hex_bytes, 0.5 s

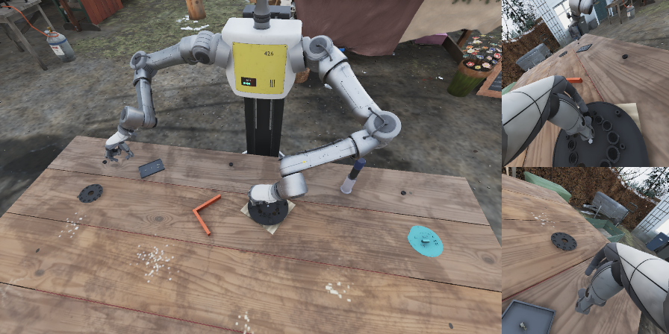R -634 811 712, -3 99 -15, -94 -8 -33, 18, tips 16 27 122, 17 75 124, 7 47 80, -11 44 71. L 13 832 492, -7 99 13, 98 9 -16, 4, tips 17 -36 122, 18 -64 124, 7 -48 68, -11 -47 60. Base. Camera 870, -2 78 63, 100 2 0

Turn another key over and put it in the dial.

4EEBC7880775799C4BD48800800800800800800800800800800800800800800800800800800FFF800800800800800800800800800800800800800800800
